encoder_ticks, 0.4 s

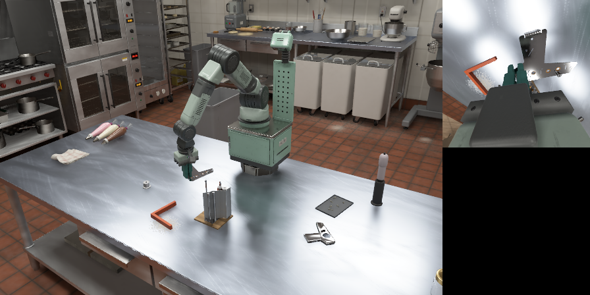R joints -9 44 -20 110 13 33 93, 438 -106 135, -8 -11 -99, -93 36 4, 8. Camera 1507 891 947, -72 -54 -43, -59 81 -4
1950,2551,1823,3295,2199,2421,3110,8

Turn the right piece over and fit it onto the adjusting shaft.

1919,2489,1859,3294,2138,2463,3012,0
